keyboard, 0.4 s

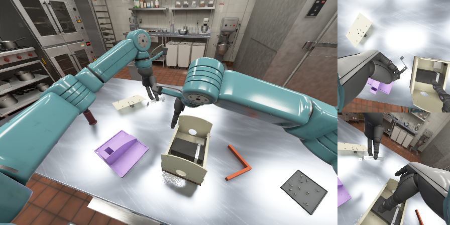R 31 282 320, -25 97 7, 27 0 96, 71, tips 15 -12 123, 16 104 124, 6 44 74. L -56 278 420, 37 69 -62, 31 -72 -61, 0, tips 16 -40 124, 22 -50 125, 4 -50 125. Base. Head 16 41. Camera 531, 0 65 76, 100 0 0

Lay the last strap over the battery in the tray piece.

R> x1 L> d24 f1 s37 k7 q13 l6
